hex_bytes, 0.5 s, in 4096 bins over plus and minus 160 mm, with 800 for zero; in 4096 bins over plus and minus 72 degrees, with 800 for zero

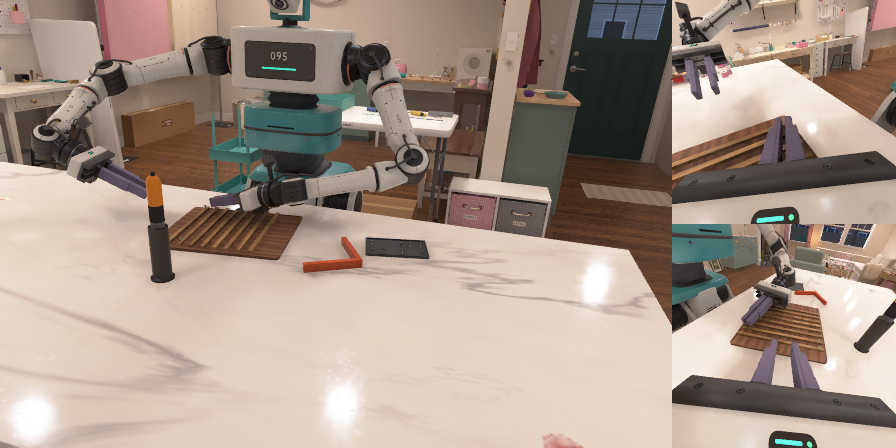R -459 398 1193, 90 44 -5, -6 0 -100, 25. L -308 456 1295, -85 28 44, 46 1 89, 6. Base. Camera 495, 1 37 93, 100 -4 0

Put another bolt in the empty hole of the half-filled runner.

800800800800800800CEE7E780A807800800800FFF800800800
